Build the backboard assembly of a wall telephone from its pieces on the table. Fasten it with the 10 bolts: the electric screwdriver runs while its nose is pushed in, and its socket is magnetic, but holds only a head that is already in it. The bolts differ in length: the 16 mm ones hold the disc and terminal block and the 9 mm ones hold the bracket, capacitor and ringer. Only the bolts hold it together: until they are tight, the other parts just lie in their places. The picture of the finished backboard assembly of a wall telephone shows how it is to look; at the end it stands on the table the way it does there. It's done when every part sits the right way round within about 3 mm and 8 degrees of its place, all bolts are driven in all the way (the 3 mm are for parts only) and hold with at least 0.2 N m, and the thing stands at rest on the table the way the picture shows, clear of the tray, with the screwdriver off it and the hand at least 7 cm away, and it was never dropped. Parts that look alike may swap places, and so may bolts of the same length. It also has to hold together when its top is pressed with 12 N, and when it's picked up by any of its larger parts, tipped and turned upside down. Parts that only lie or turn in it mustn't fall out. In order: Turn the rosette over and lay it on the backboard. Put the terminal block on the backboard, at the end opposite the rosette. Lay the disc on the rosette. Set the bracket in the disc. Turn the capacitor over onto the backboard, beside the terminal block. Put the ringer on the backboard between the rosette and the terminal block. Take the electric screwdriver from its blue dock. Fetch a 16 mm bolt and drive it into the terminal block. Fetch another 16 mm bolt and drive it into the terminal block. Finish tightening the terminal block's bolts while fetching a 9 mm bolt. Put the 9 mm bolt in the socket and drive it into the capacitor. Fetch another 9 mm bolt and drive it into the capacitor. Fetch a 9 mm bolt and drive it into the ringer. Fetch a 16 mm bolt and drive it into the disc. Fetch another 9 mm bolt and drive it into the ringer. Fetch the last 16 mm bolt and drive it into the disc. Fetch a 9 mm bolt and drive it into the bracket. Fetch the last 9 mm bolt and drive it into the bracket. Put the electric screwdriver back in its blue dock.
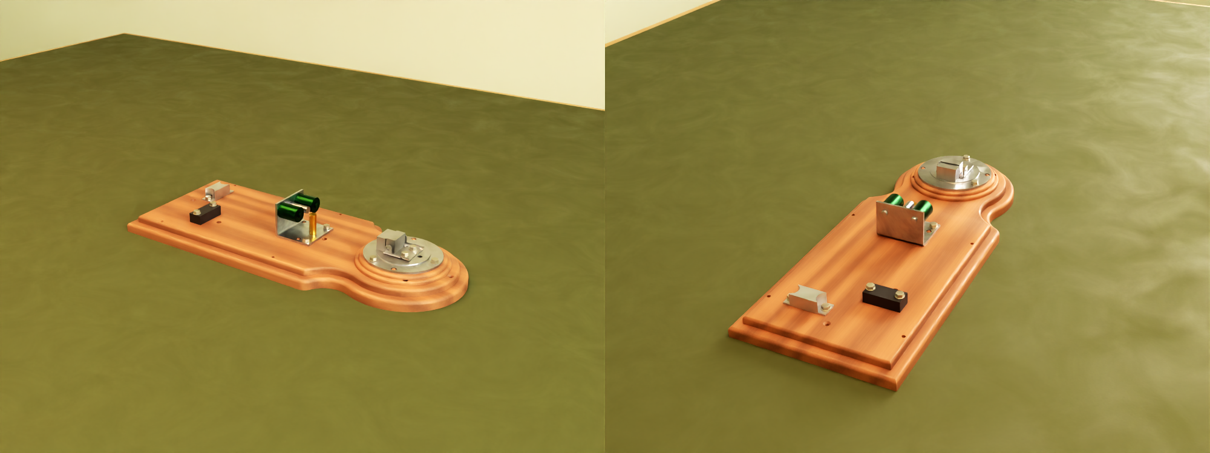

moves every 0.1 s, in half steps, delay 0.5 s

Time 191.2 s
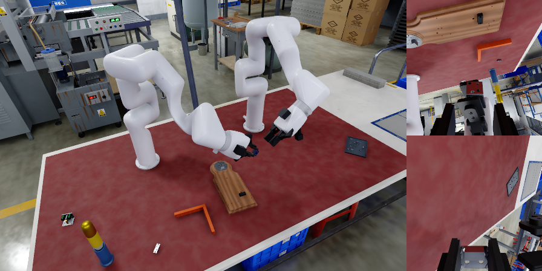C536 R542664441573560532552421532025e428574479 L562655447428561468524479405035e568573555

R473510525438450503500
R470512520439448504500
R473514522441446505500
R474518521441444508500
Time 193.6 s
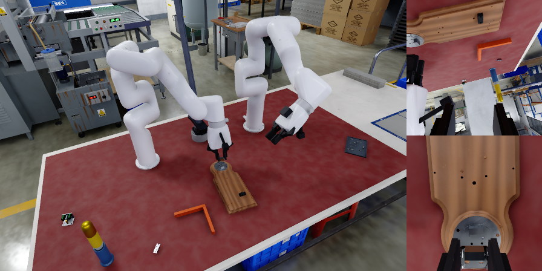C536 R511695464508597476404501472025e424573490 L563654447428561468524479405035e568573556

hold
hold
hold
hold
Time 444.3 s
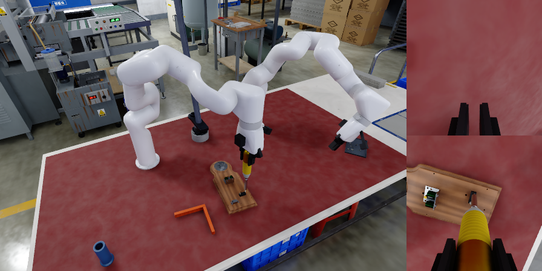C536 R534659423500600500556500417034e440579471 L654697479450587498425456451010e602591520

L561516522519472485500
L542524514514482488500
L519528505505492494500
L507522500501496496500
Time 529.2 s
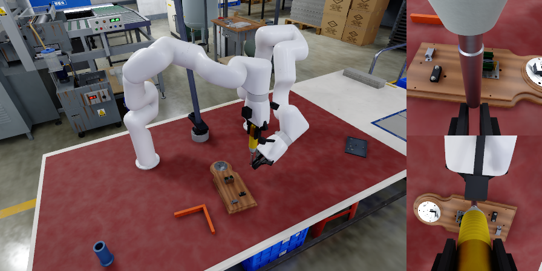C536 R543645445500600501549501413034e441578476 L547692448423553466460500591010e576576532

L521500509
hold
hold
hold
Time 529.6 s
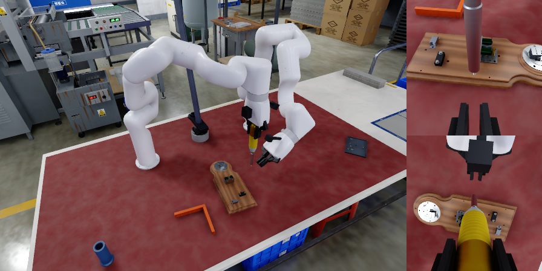C536 R543645445500600501549501413034e441578476 L558692453423554465459500591010e577576534

hold
hold
hold
hold
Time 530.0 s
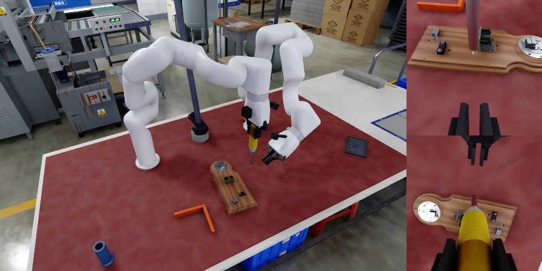C536 R543645445500600501549501413034e441578476 L562692454423554466459500591010e578576534

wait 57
R495500494 L510500503506496499500
R484502478 L530502507516490502500
R472508458498502499500 L553504516528482503500
R462512438 L571506526541472506500
R452516431 L581506529550466508500
R441514422 L594506529554462508500
R437514422 L598506530554458508500
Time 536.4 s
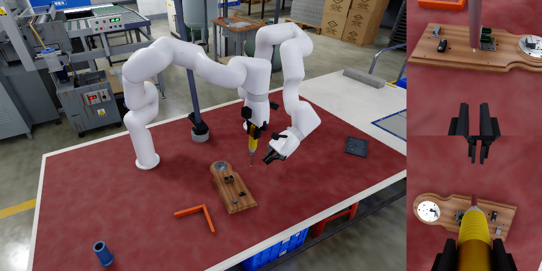C536 R542646444500600501549501413034e440578476 L565692455424555466456495590010e578576535

R441516425 L594506532552458507500
R447518432499500502500 L594506532552456507500
R453518436 L597504531552454507500
R469518459 L598502530549454505500
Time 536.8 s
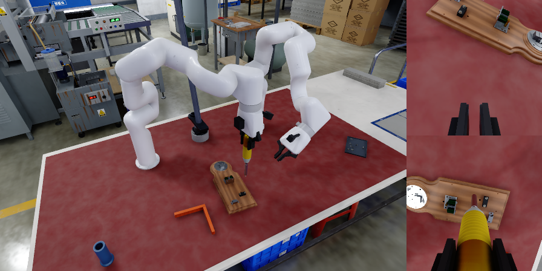C536 R531649429500600501548500412034e436577475 L582693461429563468437464569010e581576536

R485530481 L599502528548454504500
R496538495499500502500 L600504531548452504500
R500536500 L599504532548450504500
R502524501 L600500531546448502500
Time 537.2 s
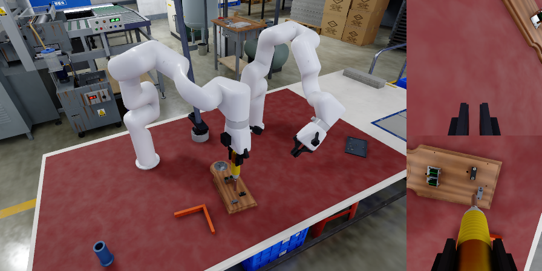C536 R520653413500600500548500412034e433576474 L603694468435571471424440525010e585577536

R502510501 L596500533543448503500
L600500534543444500500
L597504531540444500500
R500498500 L594506529540444500500
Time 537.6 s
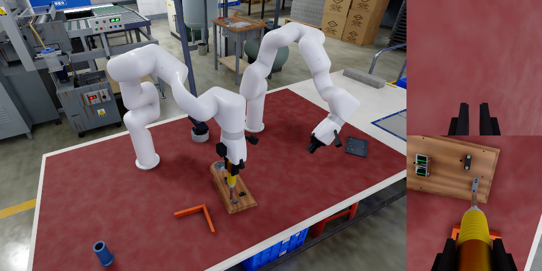C536 R518661411499600500548500412034e434576473 L625695475443579476426438474010e590579534

L593508530538444499500
L595506530537442498500
L593508533535442497500
L596510536534440495500
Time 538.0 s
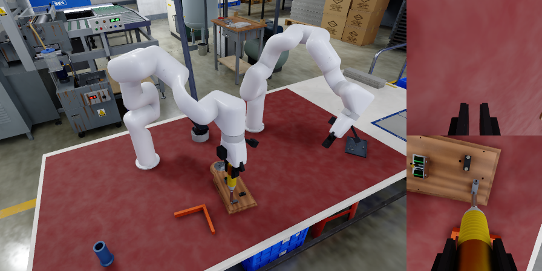C536 R518662411500600500548500412034e434577473 L646695482451585480447452430010e596583532

L597508534531440496500
L588510529526444495500
L570514523522454494500
L545520514515470497500
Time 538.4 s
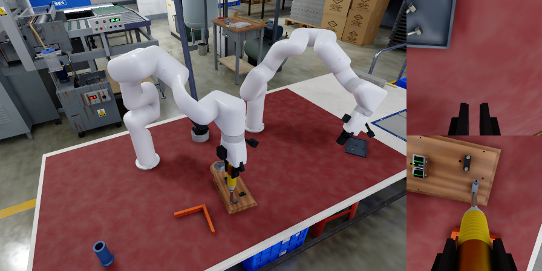C536 R518662411500600500548500412034e434577473 L667696489459590485484477404010e604588527

L524524508508484499500
L507522500
hold
hold
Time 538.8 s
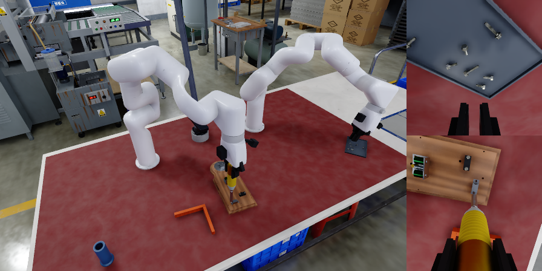C536 R518662411500600500548500412034e434577473 L685699495468594489524497403010e611596523

hold
hold
hold
L500500500
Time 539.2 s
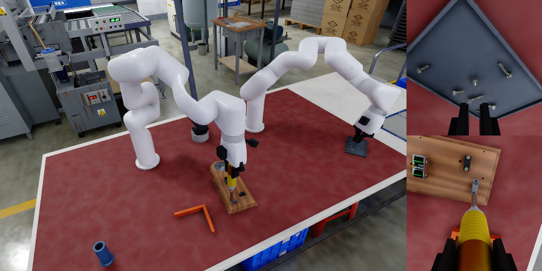C536 R518662411500600500548500412034e434577473 L689703496469594490531500405010e613599522

hold
hold
hold
hold
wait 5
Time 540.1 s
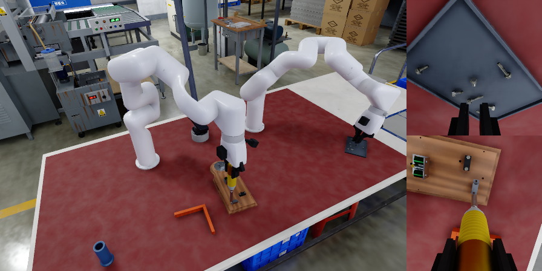C536 R518662411500600500548500412034e434577473 L689703496469595490530500405010e613599522

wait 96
R502498501 L500506500
R500500503 L500518500501498498500
R502504504 L499526502
R500504503 L498524499
R502502501 L500516500
R500502500
hold
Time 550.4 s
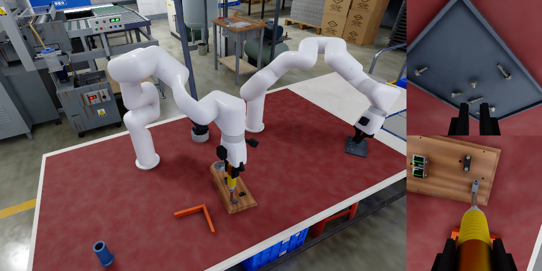C536 R518662411500600500548500412034e434577473 L689704496469595490531500405010e614599522

hold
hold
hold
hold
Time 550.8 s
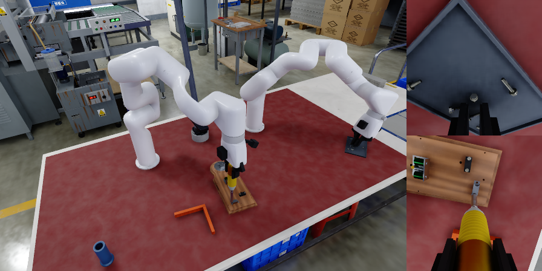C536 R518664411500600500548500412034e434577472 L688708496469595490531500405010e614600521

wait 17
R501498498
hold
hold
hold
R500498500
R500502500
R500504500 L500502500
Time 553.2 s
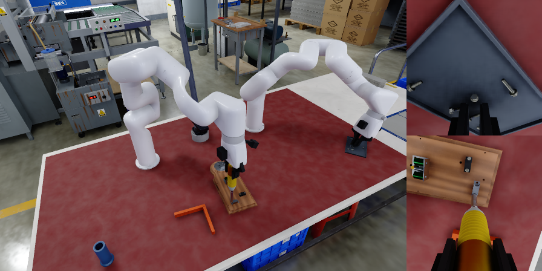C536 R518664411500600500548500412034e434577472 L688708496470595490531500405010e614600521

R500504500 L500506500
R500502500 L500508500
R500504500 L500504500500500500490
hold
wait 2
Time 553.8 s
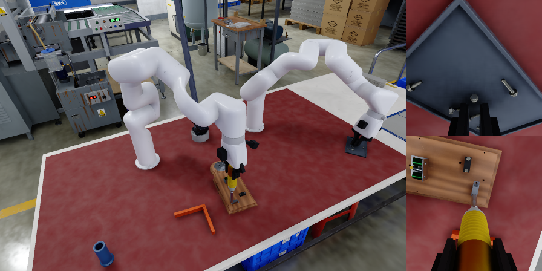C536 R518665411499600500548500412034e434577472 L689708496470595490531500405010e615601521

hold
hold
hold
L500494500
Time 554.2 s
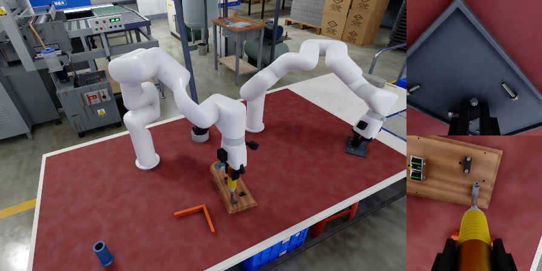C536 R518666411500600500548500412034e435577472 L689709496470595490531500405004e615601521

L500482500
L500474500
L500476500
L498488499
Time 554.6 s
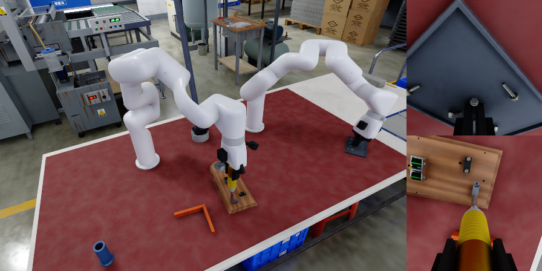C536 R518666411500600500548500412034e435577472 L689709496470595490531500405002e615601521

L500494500
hold
hold
hold
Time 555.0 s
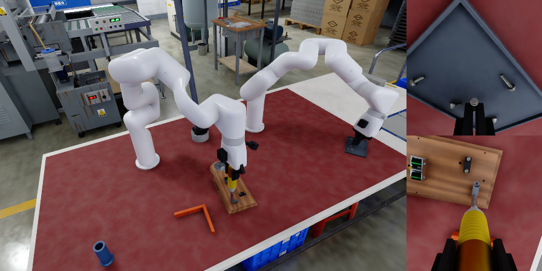C536 R518666411500600500548500412034e435577472 L689705496470595490531500405002e613599522

Le505496514
hold
hold
hold
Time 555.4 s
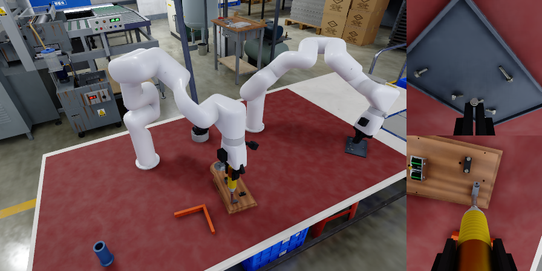C536 R518666411500600500548500412034e435577472 L688704496470595490531500405002e613599522

hold
hold
hold
hold
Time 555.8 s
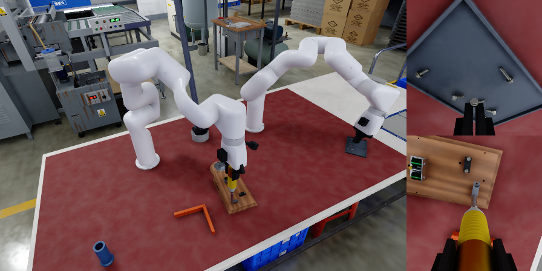C536 R518666411500600500548500412034e435577472 L689704496470595490531500405002e614598524

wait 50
L498498499
R500502500 L495486496500502500500
R500506500 L489474492497508500500
R500510500 L473478482493518502500
R500514500 L455492473489526504500
L444500465488532506500
L447496464488534503500
